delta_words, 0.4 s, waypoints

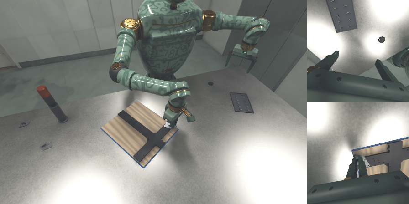R 96 608 422, 0 100 0, -66 -1 -75, 7. L 484 517 752, 0 100 0, -85 0 53, 110. Base. Camera 643, 0 73 68, 100 0 0

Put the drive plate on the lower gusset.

R right 1 down 3 tipaway 1 open 14 L right 0 B500500500
